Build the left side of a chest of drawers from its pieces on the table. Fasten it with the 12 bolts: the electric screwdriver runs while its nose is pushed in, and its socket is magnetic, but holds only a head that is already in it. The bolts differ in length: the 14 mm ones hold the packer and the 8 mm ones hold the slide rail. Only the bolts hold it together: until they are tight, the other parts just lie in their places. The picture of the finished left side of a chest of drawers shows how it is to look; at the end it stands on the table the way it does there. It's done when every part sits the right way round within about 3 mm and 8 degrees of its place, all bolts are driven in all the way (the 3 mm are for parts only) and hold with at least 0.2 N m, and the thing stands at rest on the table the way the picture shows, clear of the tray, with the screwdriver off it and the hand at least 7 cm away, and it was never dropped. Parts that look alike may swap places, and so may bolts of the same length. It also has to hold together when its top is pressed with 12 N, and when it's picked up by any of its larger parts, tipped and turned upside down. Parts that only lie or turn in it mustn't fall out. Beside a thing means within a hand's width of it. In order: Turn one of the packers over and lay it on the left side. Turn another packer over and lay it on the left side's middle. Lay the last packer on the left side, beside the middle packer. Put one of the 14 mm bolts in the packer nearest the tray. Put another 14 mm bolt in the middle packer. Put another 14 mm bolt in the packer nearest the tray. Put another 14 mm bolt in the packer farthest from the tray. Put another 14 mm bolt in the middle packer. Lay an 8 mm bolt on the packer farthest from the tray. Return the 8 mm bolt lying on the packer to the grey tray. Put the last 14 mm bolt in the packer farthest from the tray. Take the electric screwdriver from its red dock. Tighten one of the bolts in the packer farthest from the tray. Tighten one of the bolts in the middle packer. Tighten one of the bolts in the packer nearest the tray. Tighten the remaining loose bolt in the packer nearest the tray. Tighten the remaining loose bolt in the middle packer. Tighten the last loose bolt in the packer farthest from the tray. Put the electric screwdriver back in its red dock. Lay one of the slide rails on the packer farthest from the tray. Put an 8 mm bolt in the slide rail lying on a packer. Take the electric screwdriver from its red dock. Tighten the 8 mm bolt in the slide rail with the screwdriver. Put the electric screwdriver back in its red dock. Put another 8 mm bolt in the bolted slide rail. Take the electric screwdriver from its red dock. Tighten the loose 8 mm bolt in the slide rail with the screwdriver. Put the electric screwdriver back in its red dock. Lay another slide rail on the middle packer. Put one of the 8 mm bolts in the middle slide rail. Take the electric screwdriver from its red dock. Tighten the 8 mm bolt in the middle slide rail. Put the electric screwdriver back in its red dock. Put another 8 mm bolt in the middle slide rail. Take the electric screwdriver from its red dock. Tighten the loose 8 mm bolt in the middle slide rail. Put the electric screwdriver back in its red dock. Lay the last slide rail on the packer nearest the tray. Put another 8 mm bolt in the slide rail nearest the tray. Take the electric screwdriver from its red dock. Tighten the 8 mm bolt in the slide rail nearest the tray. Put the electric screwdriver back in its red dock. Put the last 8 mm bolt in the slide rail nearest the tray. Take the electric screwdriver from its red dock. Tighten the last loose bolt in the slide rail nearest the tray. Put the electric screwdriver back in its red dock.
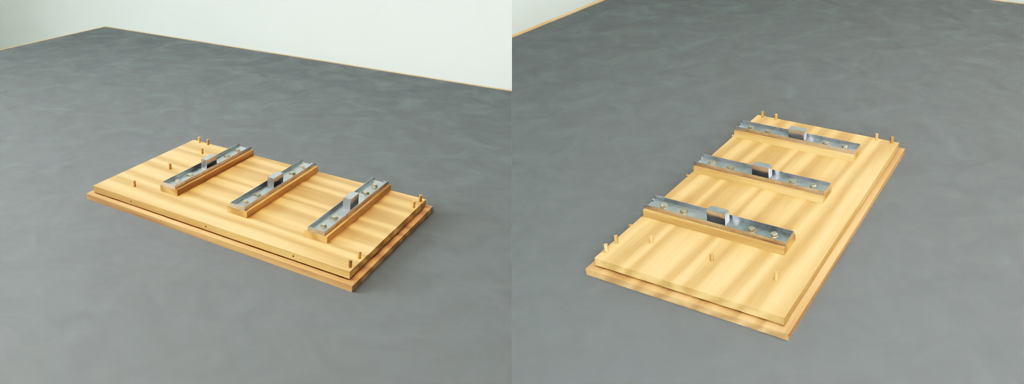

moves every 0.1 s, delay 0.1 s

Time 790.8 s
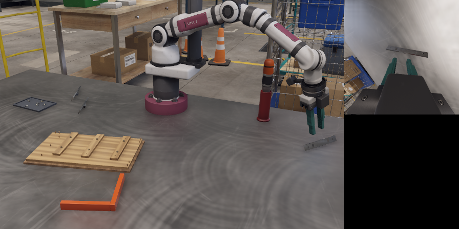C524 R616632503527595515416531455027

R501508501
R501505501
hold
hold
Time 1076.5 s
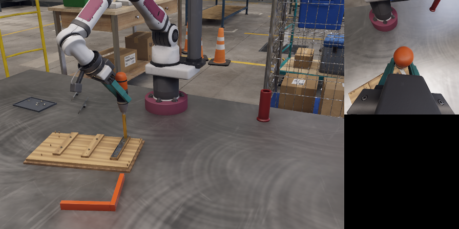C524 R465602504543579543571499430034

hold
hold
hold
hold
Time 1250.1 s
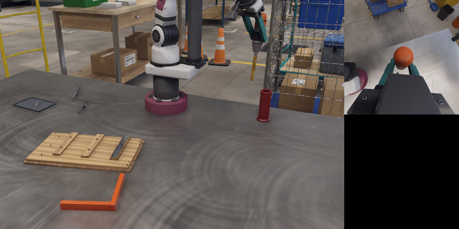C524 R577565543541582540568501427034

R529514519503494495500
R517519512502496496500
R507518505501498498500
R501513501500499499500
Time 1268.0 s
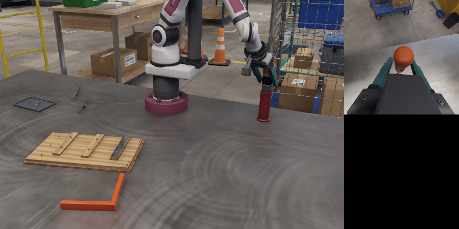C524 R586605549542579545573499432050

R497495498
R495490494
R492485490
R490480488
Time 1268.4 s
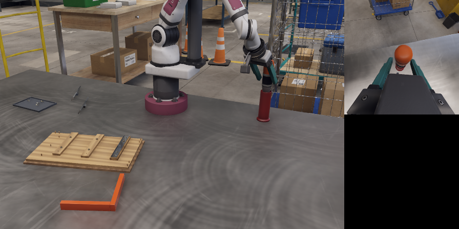C524 R584601546543579545573499432050

R488476487
R487474486
R486472484
R486469487501502503500
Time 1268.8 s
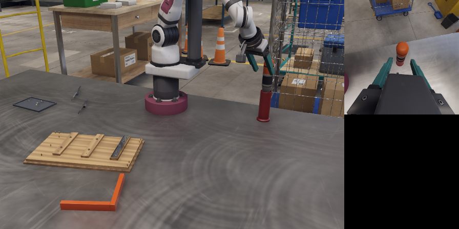C524 R578590540543579545573499432050

R486466494503506506477
R475473495505512509500
R459486491506516511500
R450497489507519513500
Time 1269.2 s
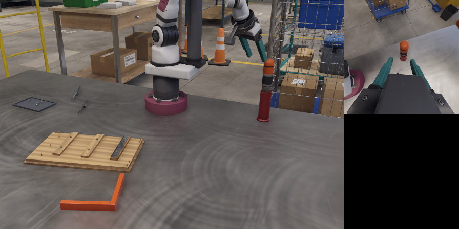C524 R567579536541581542560511421035

R448504491508520515500
R449509491508522516500
R451510489508523516500
R450511489508525517500
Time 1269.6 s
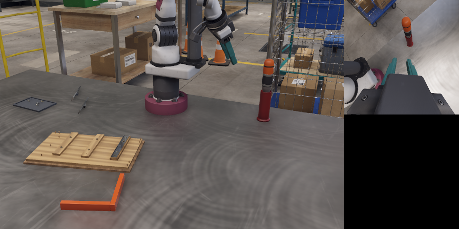C524 R542582531538584538522532408027

R448512490507526517500
R448511490507528517500
R449510491507529517500
R448511492507530518500
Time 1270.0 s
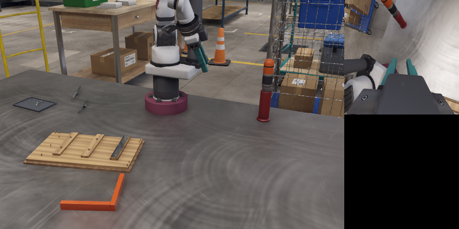C524 R520586527533589533474542413027

R447513492507531518500
R447514494506532517500
R449515497506533516500
R450516501506533516500
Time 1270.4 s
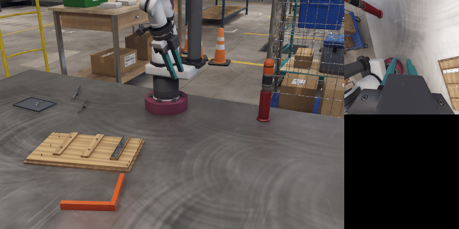C524 R498592525528592527428538442027

R450515505505534516500
R451514509504534515500
R450516512504535515500
R451515516504535514500
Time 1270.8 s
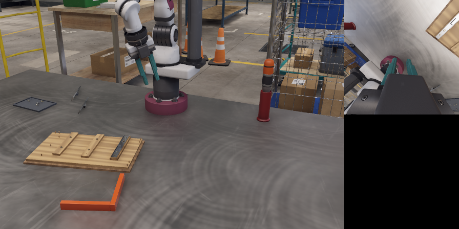C524 R479598528522595521405526482027

R452512521503535513500
R455511526502535513500
R457512529502534512500
R458513532502534511500
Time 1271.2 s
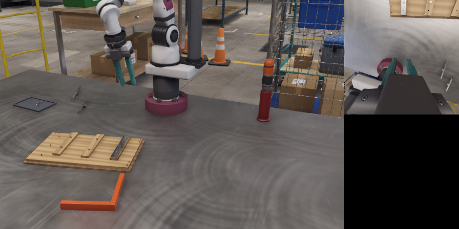C524 R457604540515598513409509539027

R459514534502534510500
R460513535501533509500
R461512536501532509500
R463513537501531508500
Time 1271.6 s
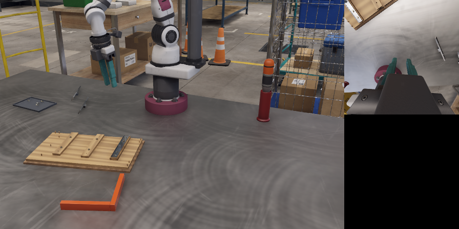C524 R443609554510599508433501574027

R464514536500530508500
R464516536500528507500
R464518536500527506500
R466522533499525505500
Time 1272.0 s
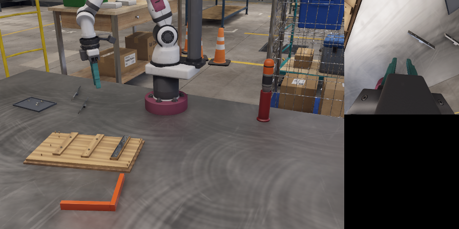C524 R427616569505600502470499595027

R469527530499524505500
R477530523500519504500
R487531514500513503500
R494526507500508502500
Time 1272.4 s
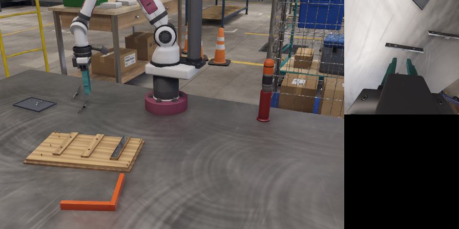C524 R417629579501600499500501600027

R499519502
R500512500
R500507500
R500504500
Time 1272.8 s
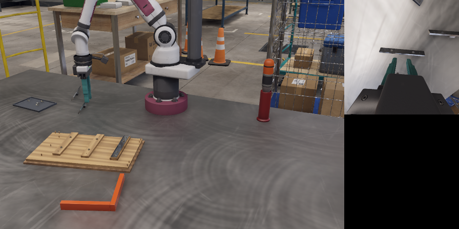C524 R417634579500600499501500600027

hold
hold
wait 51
R500502500
R500505500
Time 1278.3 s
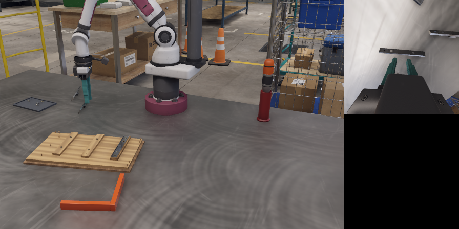C524 R417634579500600500501500600027

R500507500
R499508500
R500507500
R501506500
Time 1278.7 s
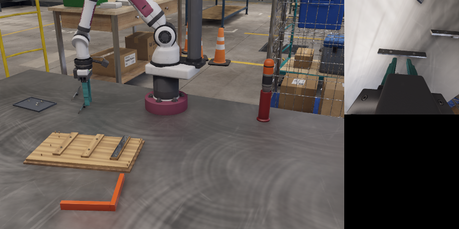C524 R417638579500600500501500600027

R499504500
R496501500
R495499500
R494499499
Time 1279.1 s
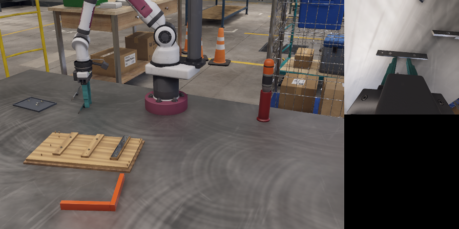C524 R416639579500600500501500600027

R494498499
R494498500
R493498500
R493498500
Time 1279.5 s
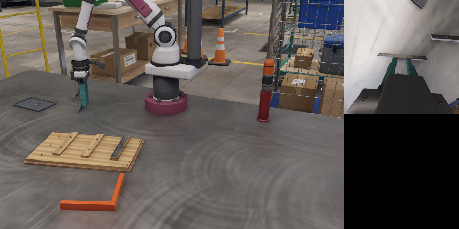C524 R413638579500600500501500600027

R494497501
R494497501
R495498500
hold
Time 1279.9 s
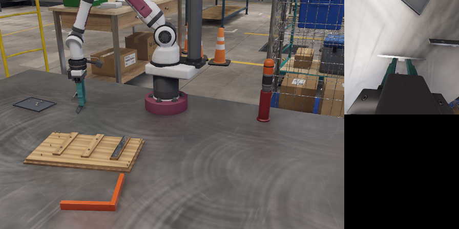C524 R411637579500600500501500600027

hold
hold
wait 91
R500498500
R499491500
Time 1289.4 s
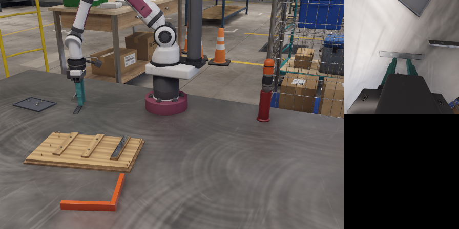C524 R410637579500600500501500600027

R499484500500503500500
R499485500500513500500
R499490500500524500500
R499494500500533500500
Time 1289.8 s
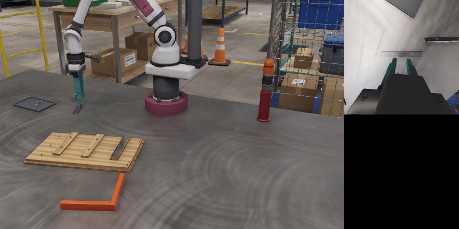C524 R410630579500600500526500597027

R499497500500538500500
R499499500500540500500
R499499500500541500497
R499499500500541500507
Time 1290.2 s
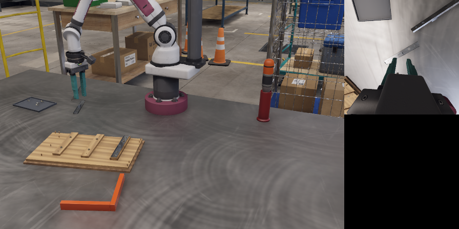C524 R410630579500600500576500565026

R499499499500541500500
R499499499500541500500
R499499500500538500500
R497502500500529500500
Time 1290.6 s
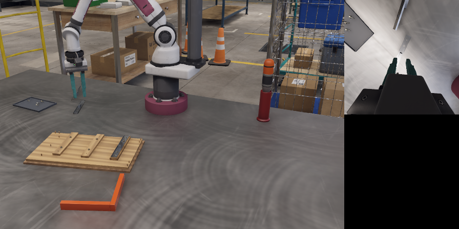C524 R409629579500600500598500518024

R495506499500520500500
R496510500500510500500
R498510501
R499508501
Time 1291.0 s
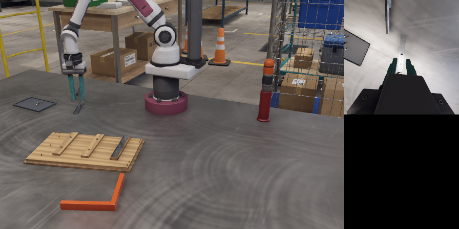C524 R408633579500600500600500499024

R500504500500500501500
R500502500
hold
hold
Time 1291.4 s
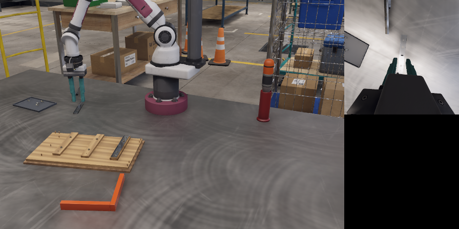C524 R408634579499600500600501499024

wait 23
R500503500
R500509500
R500511500
R500509499
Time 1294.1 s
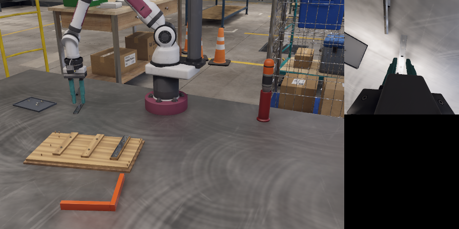C524 R408638579500600500600500499024

R500506499
R500503500
R500502501
hold
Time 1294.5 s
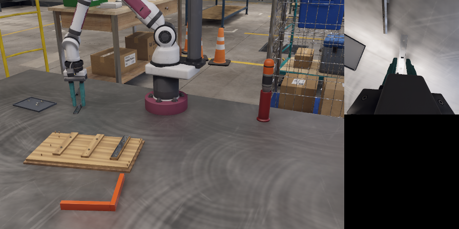C524 R408639580499600500600501499024

R500501500
R500501500500500500476
R500500500
hold
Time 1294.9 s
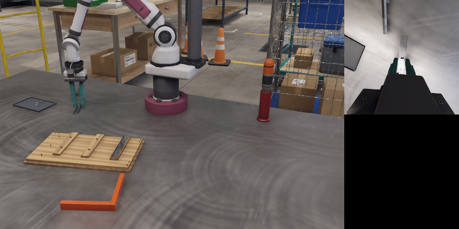C524 R408639580499600500600501499007

hold
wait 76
R500497500
R500488500
R501479497
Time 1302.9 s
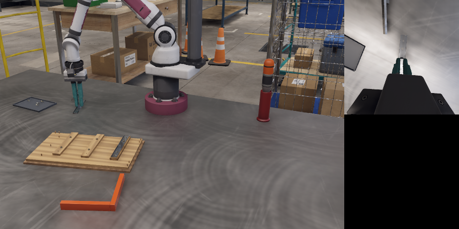C524 R408637579499600500600501499007

R505471491
R510469481500501500500
R513474469499502499500
R515481459499502499500
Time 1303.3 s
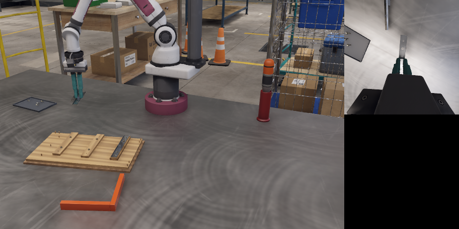C524 R411625571499600501600501498007

R516486453499502499500
R517489452499502499500
R517491452499503499500
R516492452
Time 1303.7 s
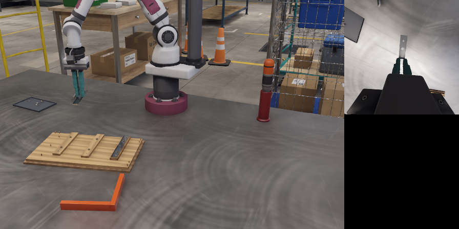C524 R417620554499600501600501495007

R517493451498502499500
R517494451498503499500
R518495452499503499500
R518497452499503499500
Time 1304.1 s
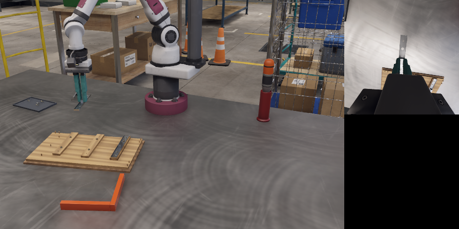C524 R426617531499600502600501491007

R517499452498503500500
R517502453498502500500
R517504453498502499500
R518507452499502499500
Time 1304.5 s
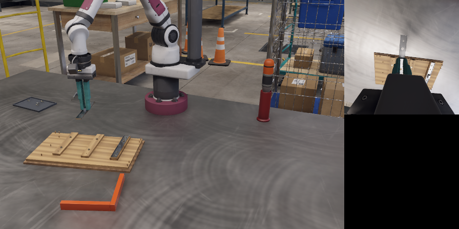C524 R432617513499600501599501488007

R518512452499502500500
R516518458498502500500
R511526472
R505528485
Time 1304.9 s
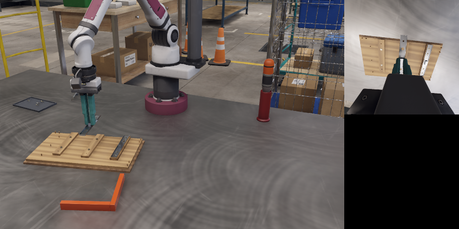C524 R439623495499600501599501485007

R501522494499501500500
R500514498
R500508499
R500504500
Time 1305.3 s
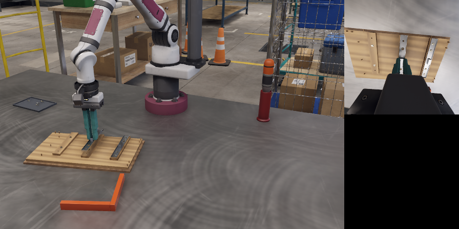C524 R440632492500600500599500484007

hold
hold
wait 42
R500501500500500500508
R500502499500499500500
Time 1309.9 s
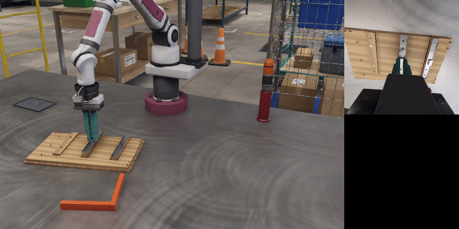C524 R440632493500600500599500484007

R500503499
hold
R499502500
hold
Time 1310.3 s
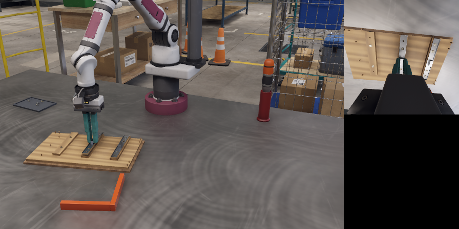C524 R440633492500600500599500485007

R499501499
R500501499
R501502500
hold
